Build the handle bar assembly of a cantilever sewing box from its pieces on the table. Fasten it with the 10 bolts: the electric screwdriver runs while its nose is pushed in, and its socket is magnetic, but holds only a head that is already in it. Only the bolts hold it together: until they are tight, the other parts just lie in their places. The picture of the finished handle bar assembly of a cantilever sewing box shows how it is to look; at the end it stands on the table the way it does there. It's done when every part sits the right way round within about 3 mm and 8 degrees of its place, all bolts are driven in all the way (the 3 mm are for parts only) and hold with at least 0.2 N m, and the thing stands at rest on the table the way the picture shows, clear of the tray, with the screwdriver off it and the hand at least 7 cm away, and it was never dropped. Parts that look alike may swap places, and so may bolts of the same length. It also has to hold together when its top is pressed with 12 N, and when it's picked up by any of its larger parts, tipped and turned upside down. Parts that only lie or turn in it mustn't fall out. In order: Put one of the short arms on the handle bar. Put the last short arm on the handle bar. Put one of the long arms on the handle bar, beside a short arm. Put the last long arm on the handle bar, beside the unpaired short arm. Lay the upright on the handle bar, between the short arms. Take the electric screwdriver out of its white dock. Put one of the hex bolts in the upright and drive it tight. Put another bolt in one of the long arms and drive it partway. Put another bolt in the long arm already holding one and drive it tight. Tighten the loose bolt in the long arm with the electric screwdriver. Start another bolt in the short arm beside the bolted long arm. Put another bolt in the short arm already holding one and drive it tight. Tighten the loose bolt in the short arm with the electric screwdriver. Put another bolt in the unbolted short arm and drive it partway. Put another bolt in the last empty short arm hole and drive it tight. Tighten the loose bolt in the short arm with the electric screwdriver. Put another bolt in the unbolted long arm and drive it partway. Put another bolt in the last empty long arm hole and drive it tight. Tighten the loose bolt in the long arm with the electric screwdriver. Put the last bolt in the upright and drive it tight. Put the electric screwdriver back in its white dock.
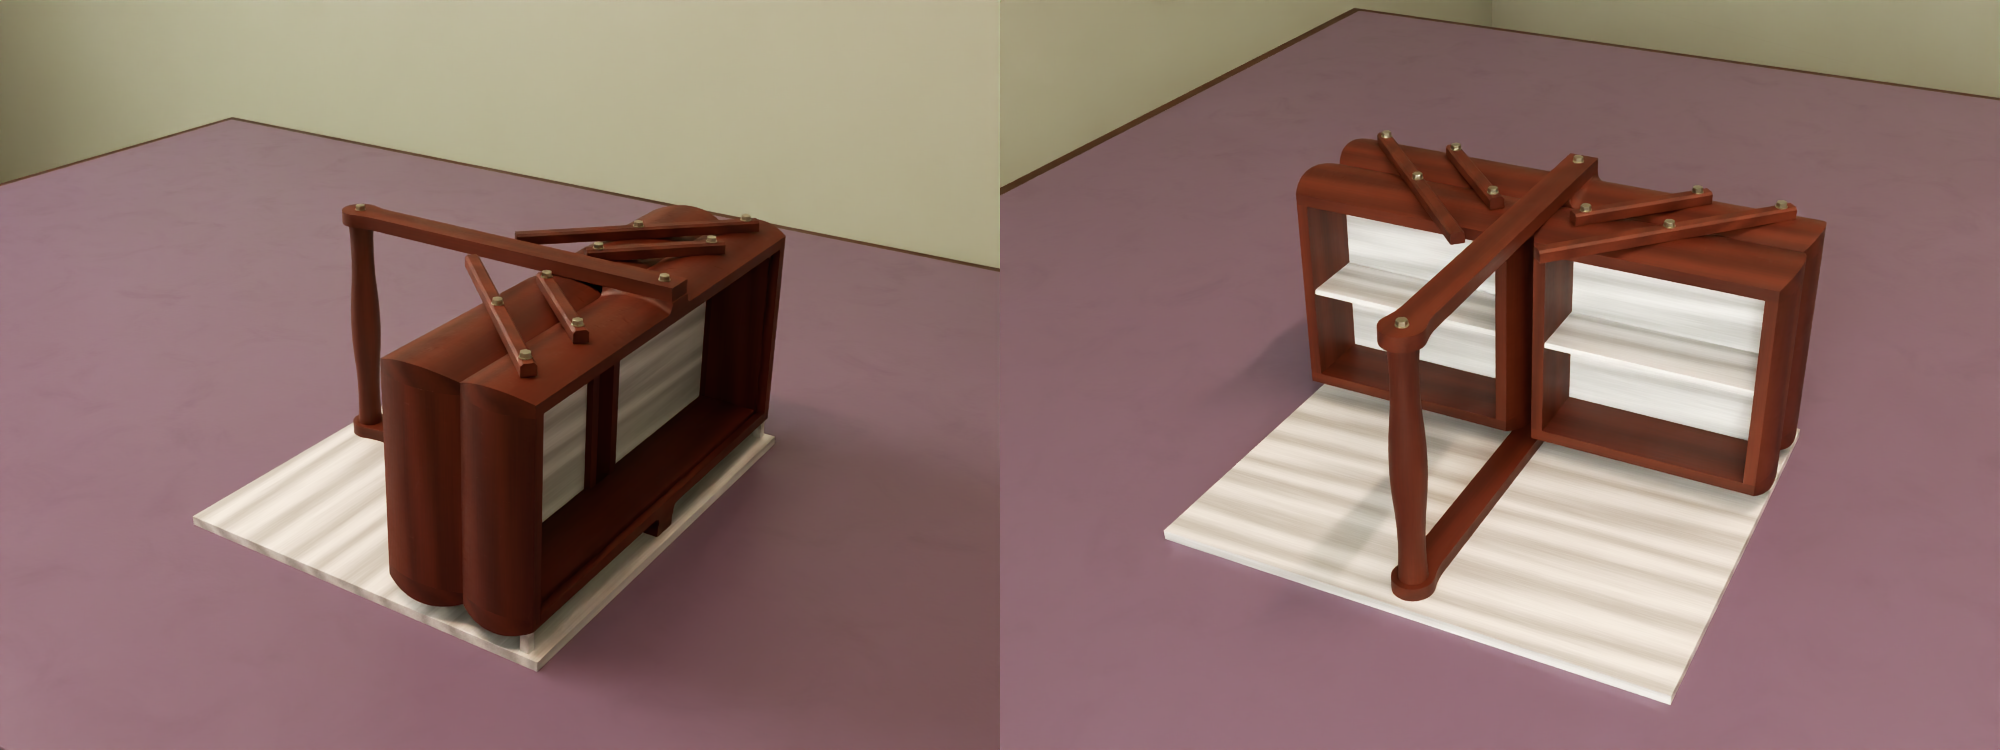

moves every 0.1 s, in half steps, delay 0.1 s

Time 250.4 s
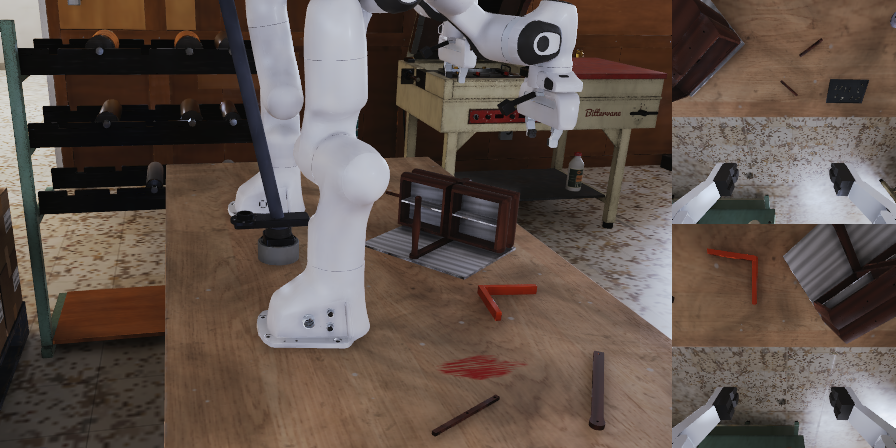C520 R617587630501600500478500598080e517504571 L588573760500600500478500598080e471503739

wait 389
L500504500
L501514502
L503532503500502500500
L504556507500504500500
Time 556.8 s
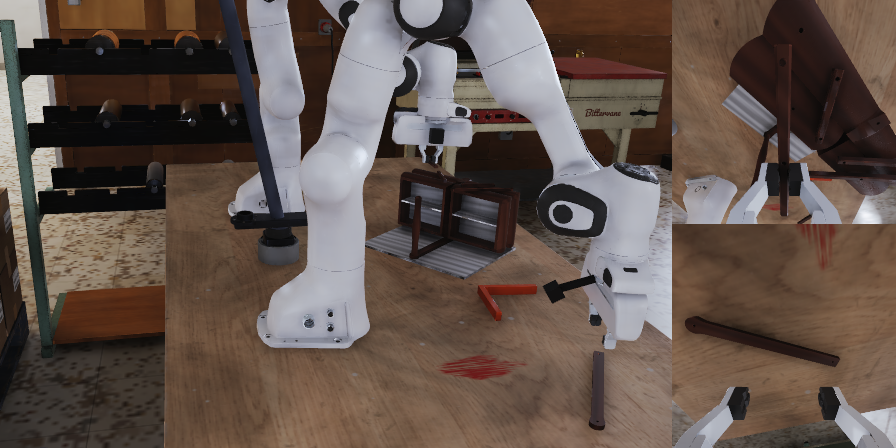C520 R618645514499600503503497600060e544514549 L563616687498600495599503510007e470503725

R502526500 L498536508504502499500
R500512502 L500530500
L498518500
hold
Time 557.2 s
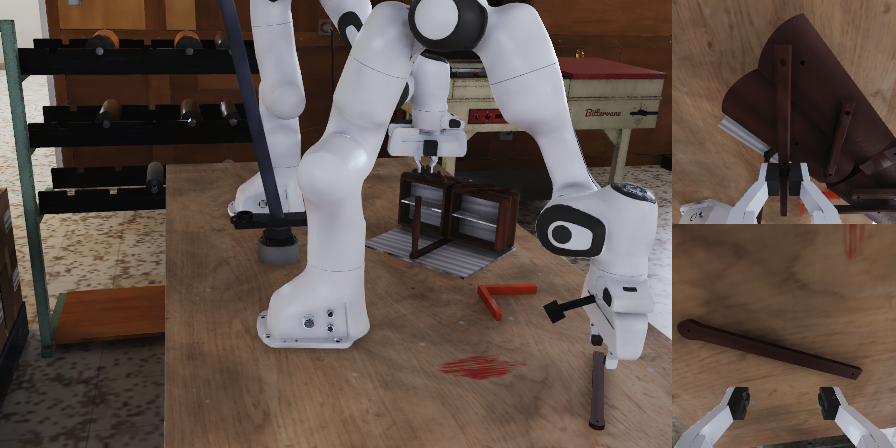C520 R619652512500600500504500600060e548517548 L562624690500600500600500507007e474504726

hold
hold
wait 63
L502500500
L506502500502502500500
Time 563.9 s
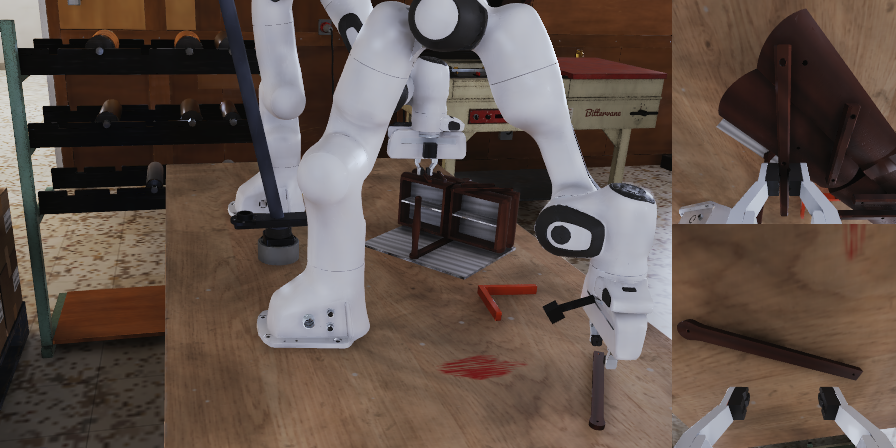C520 R619652512500600500504500600060e548517548 L562625690500600500600500507007e474504726

L513504499
L516504500501502502500
L516504500
L508506500
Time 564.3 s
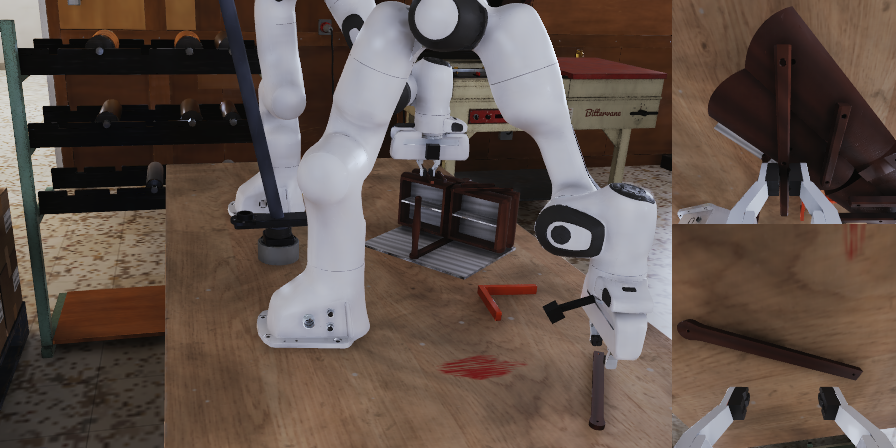C520 R619652512500600500504500600060e548517548 L564625690499600501600501506007e478504727

L502508499
L500506500
L500506500
hold
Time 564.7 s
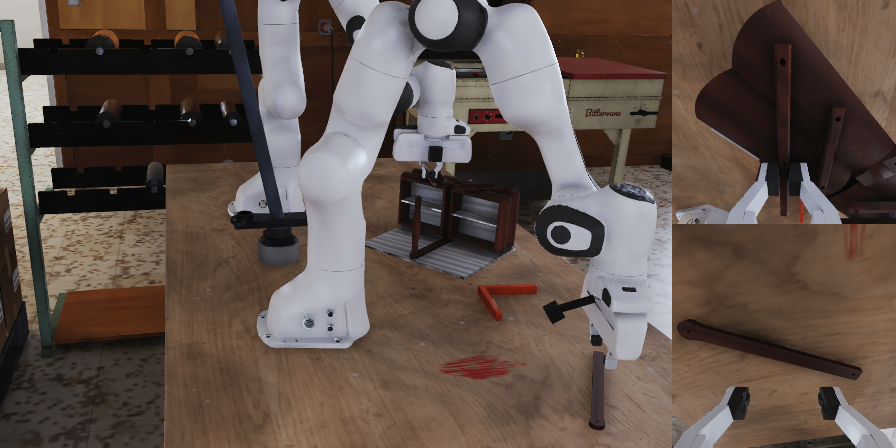C520 R619652512500600500504500600060e548517548 L565627690499600501600501506007e480504728

L500502500
L500502500
hold
L500502500
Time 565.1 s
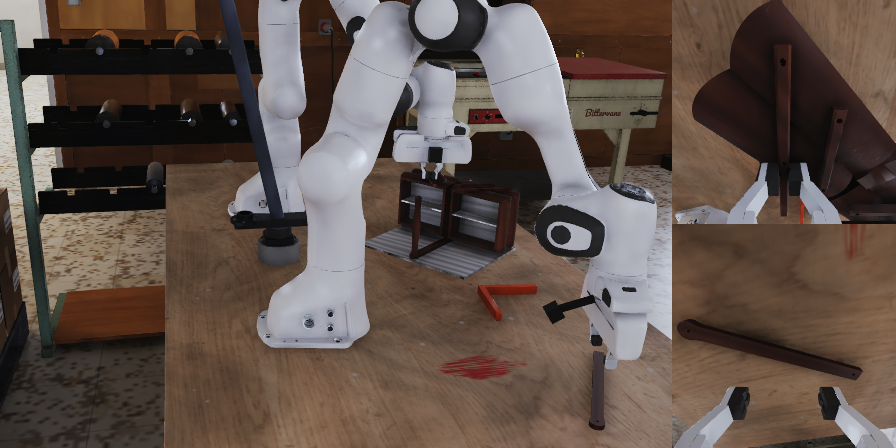C520 R619652512500600500504500600060e548517548 L565627690499600501600501506007e481505728

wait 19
L500498500499500498500
L500496500497500495500
L500494502497500495500
L498496501
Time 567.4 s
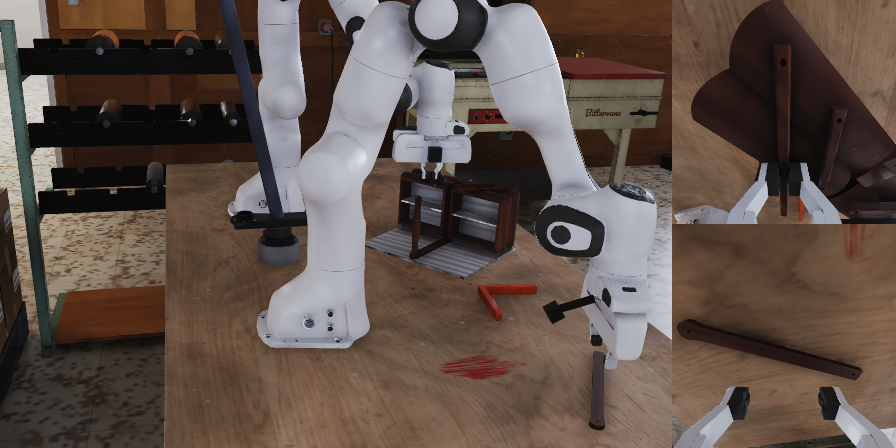C520 R619652512500600500504500600060e548517548 L565627690500600500600500506007e480504728

hold
L500500500
L500502500
L500504500
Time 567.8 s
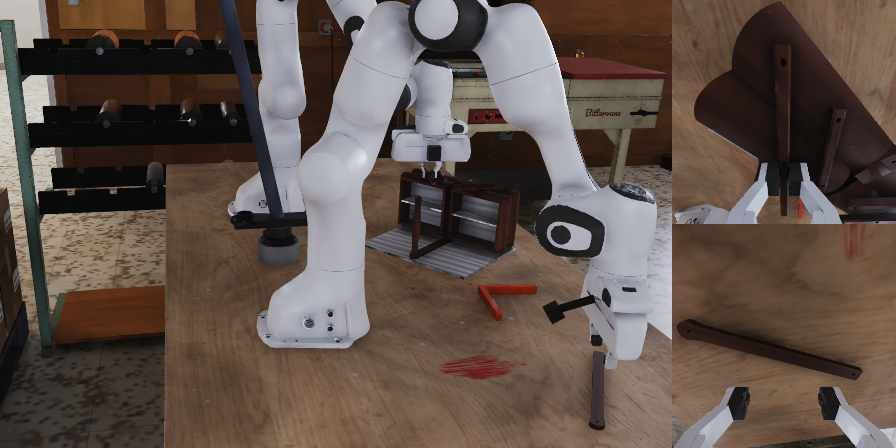C520 R619652512500600500504500600060e548517548 L565626691501600499600499506007e479504728

L500504500
L500504500
hold
hold
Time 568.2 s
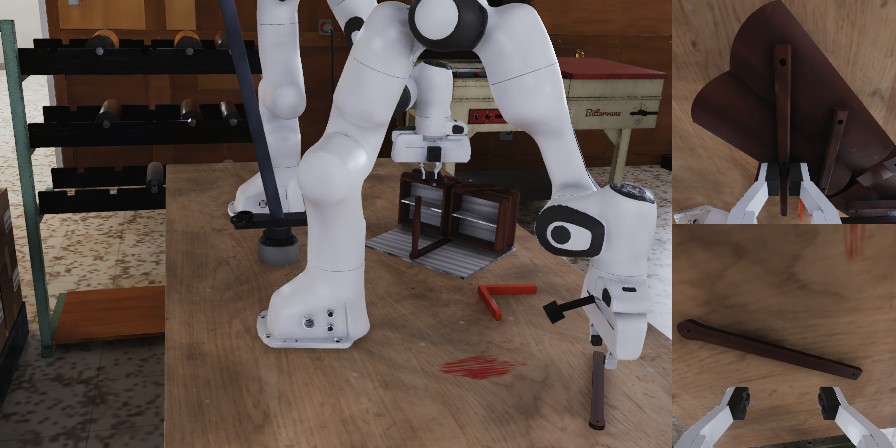C520 R619652512500600500504500600060e548517548 L565627691501600500600499506007e480504728

L500502500
hold
hold
L500502500
hold
hold
hold
hold
hold
hold
hold
hold
hold
hold
hold
hold
L500502500
L500504500
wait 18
L500504500498500500514
L500504500498500500509
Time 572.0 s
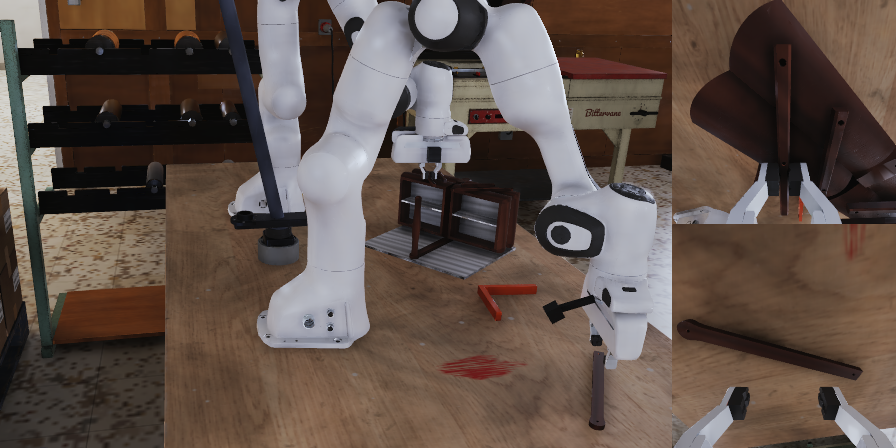C520 R619652512500600500504500600060e548517548 L565627691501600500600499506007e480504728

hold
hold
hold
hold
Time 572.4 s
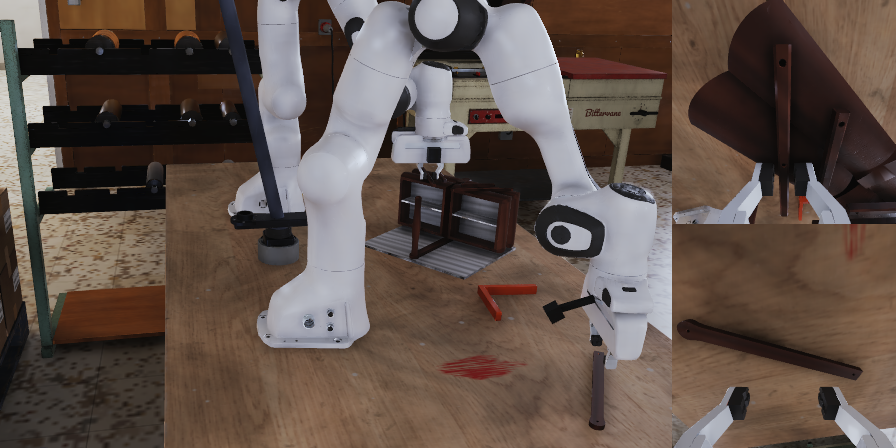C520 R619652512500600500504500600060e548517548 L565627691502600499600499506016e480504728

hold
hold
hold
hold
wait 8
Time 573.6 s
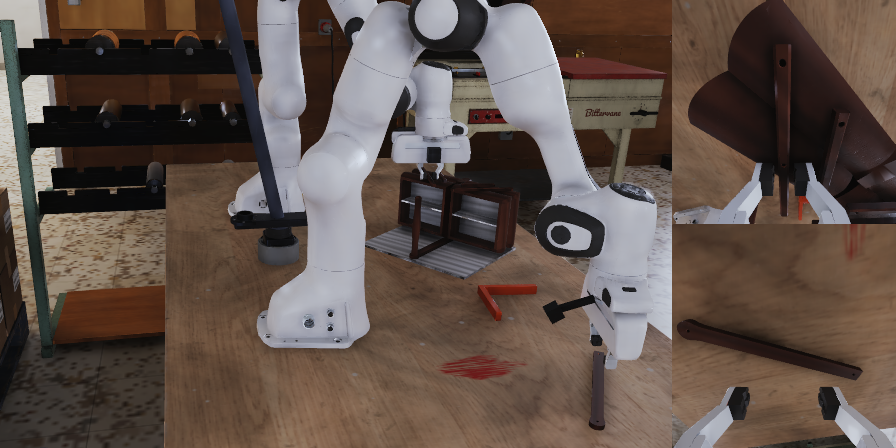C520 R619652512500600500504500600060e548517548 L565628691502600499600498506016e480504728

hold
hold
hold
hold
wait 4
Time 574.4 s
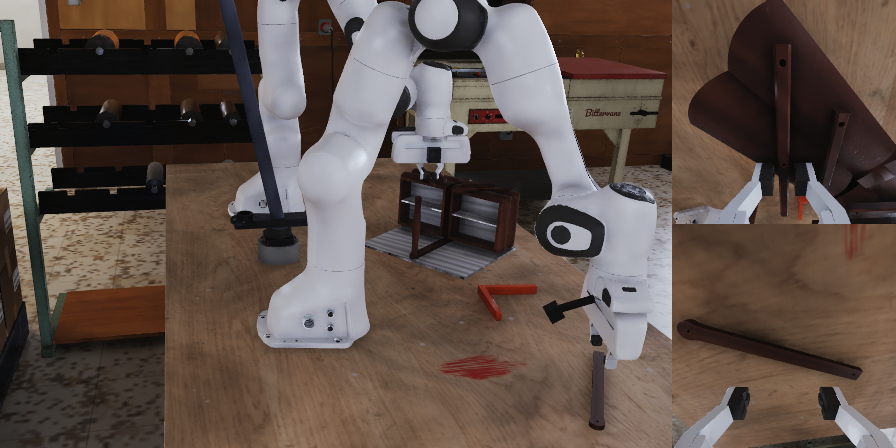C520 R619652512500600500504500600060e548517548 L565628691502600499600498506016e480504728

hold
hold
hold
hold
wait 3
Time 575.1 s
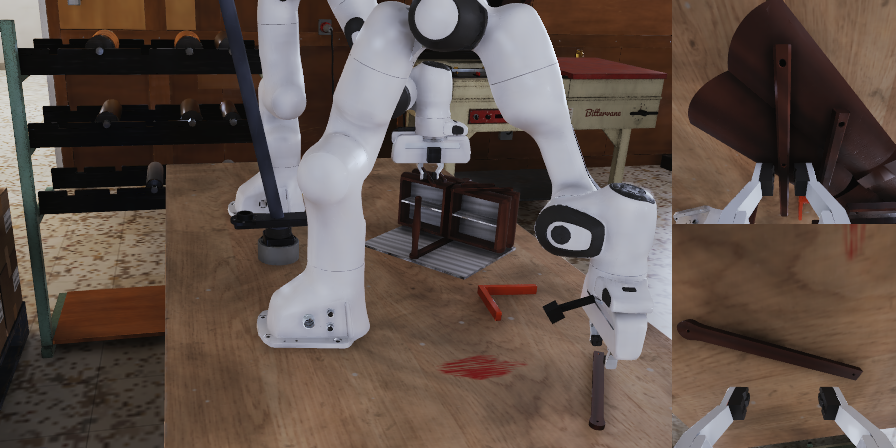C520 R619652512500600500504500600060e548517548 L565628691502600499600498506016e480504728

hold
hold
hold
hold
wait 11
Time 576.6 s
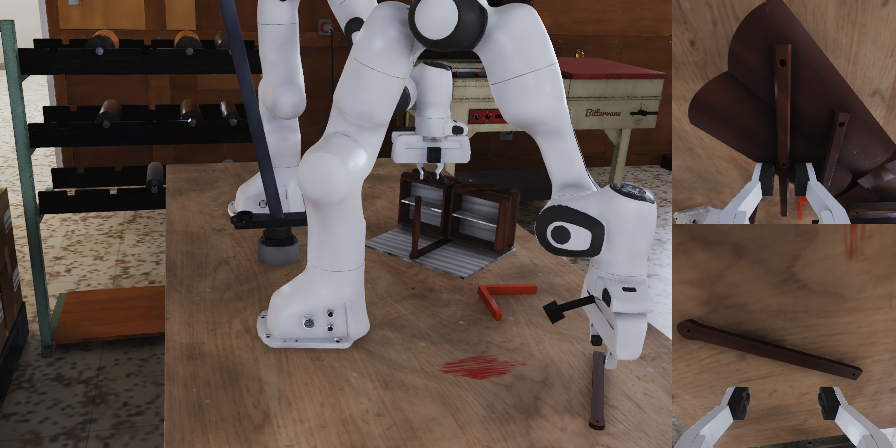C520 R619652512500600500504500600060e548517548 L565628691502600499600498506016e480504728

hold
hold
hold
hold
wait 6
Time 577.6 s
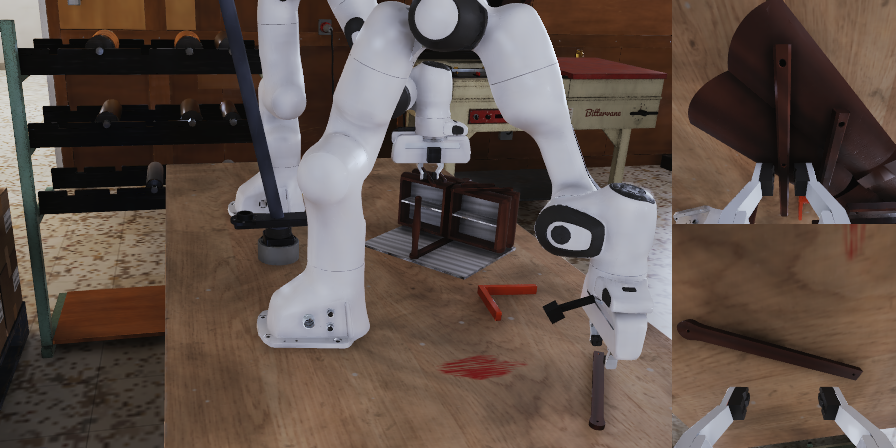C520 R619652512500600500504500600060e548517548 L565628691502600499600498506016e480504728

hold
hold
hold
hold
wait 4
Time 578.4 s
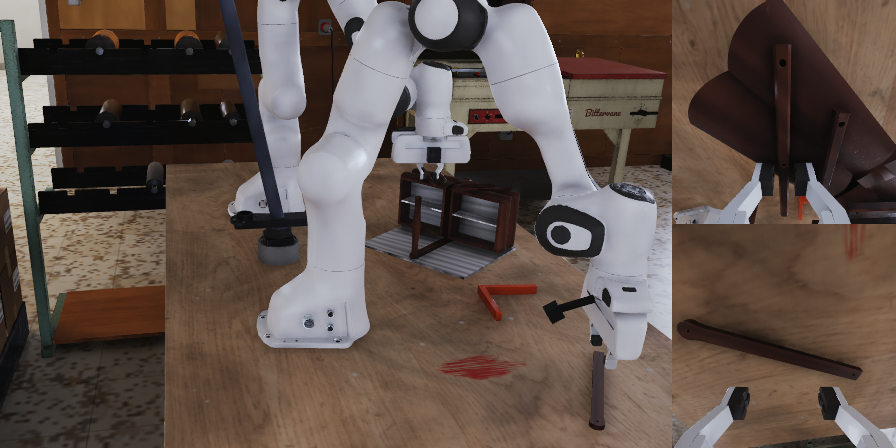C520 R619652512500600500504500600060e548517548 L565628691502600499600498506016e480504728

hold
hold
hold
hold
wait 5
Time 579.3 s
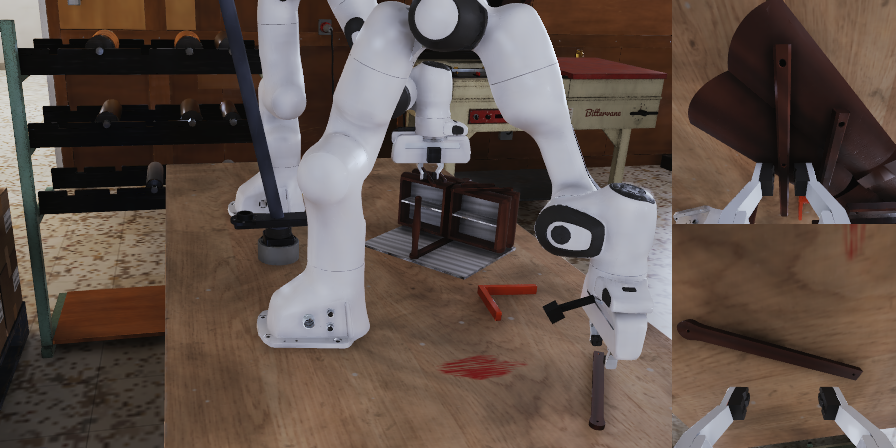C520 R619652512500600500504500600060e548517548 L565628691502600499600498506016e480504728

hold
hold
hold
hold
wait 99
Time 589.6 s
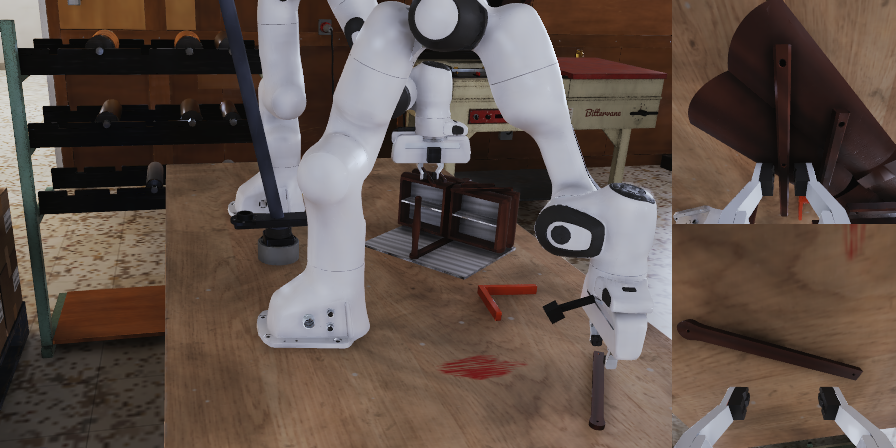C520 R619652512500600500504500600060e548517548 L565628691502600499600498506016e480504728

hold
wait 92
R500500500500496500473 L500498500
R500502498500488500500 L499490498
R499506496500476500500 L500476498
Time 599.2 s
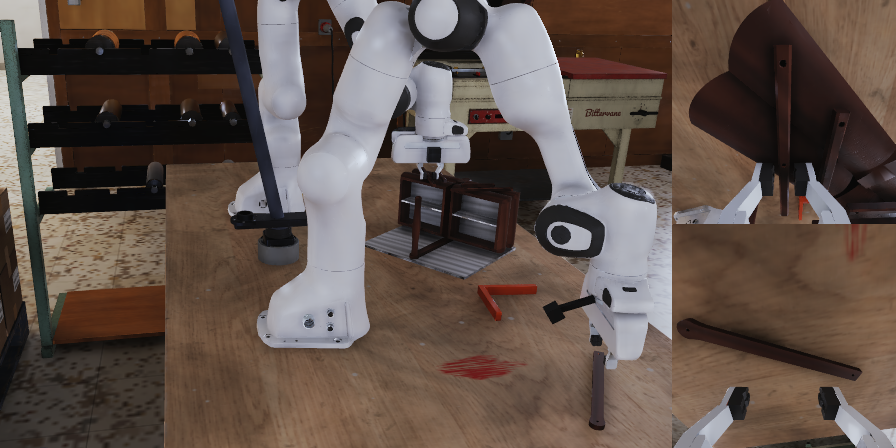C520 R619652512500600500503500600060e548517548 L565627691501600499600499506016e480504728

R498512491500460500500 L502458499
R497516489500446500500 L502444500
R495518486500440500500 L500438500
R495518486500438500500 L500444500
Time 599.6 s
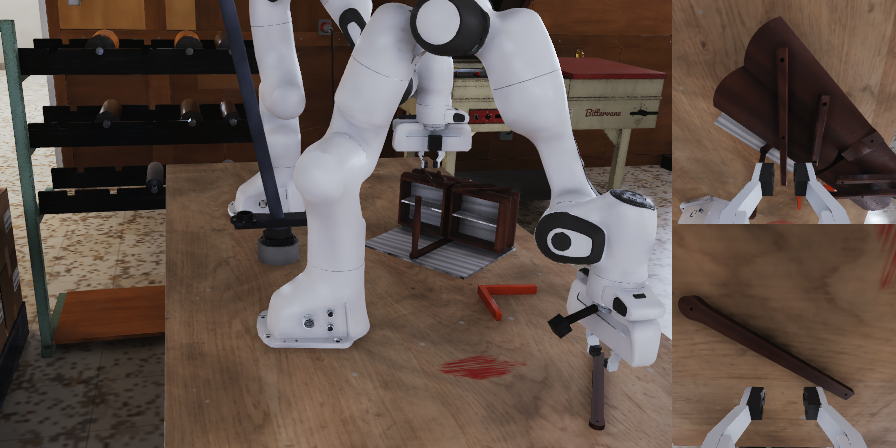C520 R618654510500600500475500597033e549518545 L565620690502600499600498506016e472504726

R497518487500438500500 L500460500
R497520487500438500500 L500478500500500500500
R496518484500438498500 L500492500
R493518486500440498500 L500498500
